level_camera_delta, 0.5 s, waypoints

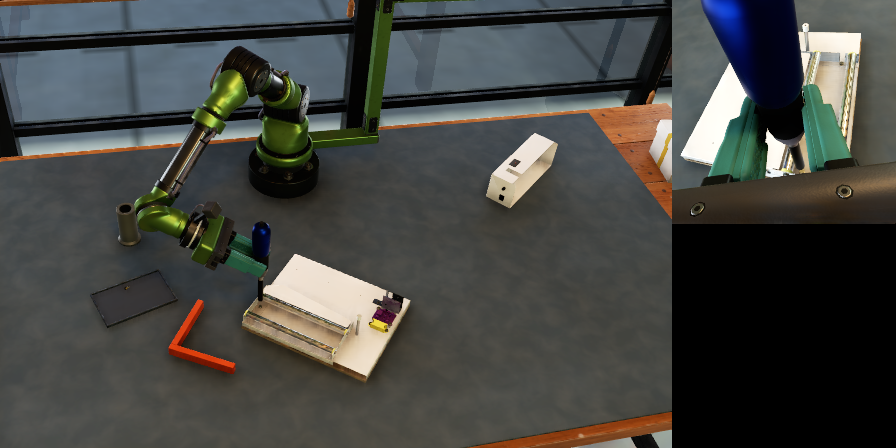R -67 1096 1071, 90 41 -11, -12 0 -99, 30. Camera 1243, 5 68 73, 100 -7 0

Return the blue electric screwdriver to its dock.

R500490500500500500491
